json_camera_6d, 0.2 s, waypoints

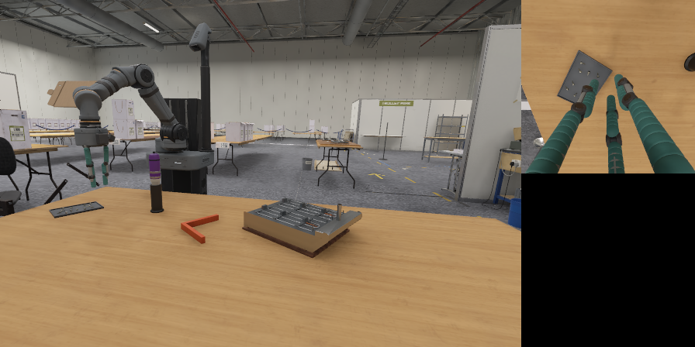R -610 32 925, -1 98 19, 84 -10 54, 34. Base. Camera 1086, 2 -98 -19
{"arm": {"position": [-0.610, 0.032, 0.925], "rotation": [-0.544, -0.165, 0.823, 0.839, -0.097, 0.536], "gripper": 0.034}, "base": [0.000, 0.000, 0.000]}

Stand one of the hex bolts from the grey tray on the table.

{"arm": {"position": [-0.633, 0.061, 0.939], "rotation": [-0.662, -0.151, 0.734, 0.749, -0.113, 0.653], "gripper": 0.034}, "base": [0.000, 0.000, 0.000]}
